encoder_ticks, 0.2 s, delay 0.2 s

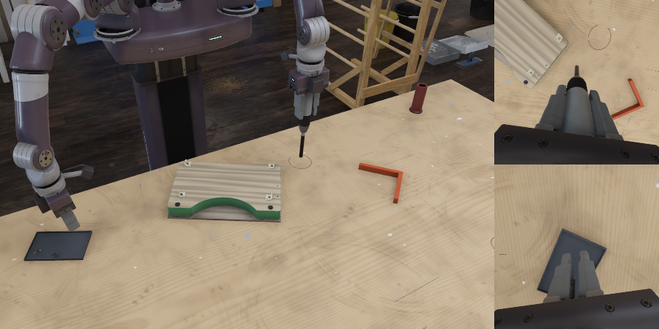R joints 40 77 4 76 12 28 30, 411 -457 79, 0 12 -99, 99 15 2, 12. L joints 0 43 7 102 0 27 0, 470 188 252, 0 0 -100, 0 100 0, 32. Torso joints 847. Base. Camera 1332 -429 899, -70 36 -62, 46 89 -1
2506,2924,2090,2911,2186,2369,2392,12,2049,2535,2133,3212,2051,2359,2044,32,847,0,0,2048

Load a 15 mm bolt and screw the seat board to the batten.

2582,3023,2044,2757,2061,2423,2476,12,2049,2535,2132,3212,2051,2360,2044,22,847,0,0,2048
